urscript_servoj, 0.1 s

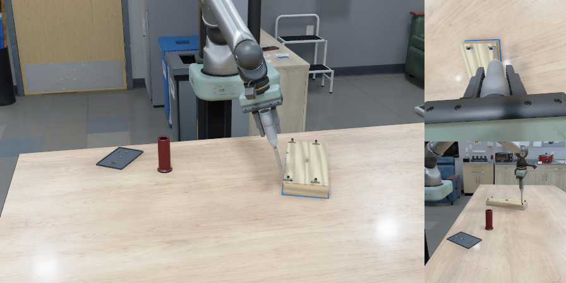R joints 26 51 34 81 -12 50 25, 667 7 195, 9 28 -96, -34 -89 -29, 35. Torso joints 563. Base. Camera 2040 -420 771, -90 17 -39, 19 98 0
servoj([0.4581, 0.8816, 0.5997, 1.4134, -0.2077, 0.8773, 0.4277])
rq_move(174)
set_torso([0.563])
set_base([0.000, 0.000, 0.0000])

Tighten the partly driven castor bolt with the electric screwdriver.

servoj([0.3019, 0.8783, 0.5090, 1.3111, -0.2770, 0.9861, 0.5446])
rq_move(253)
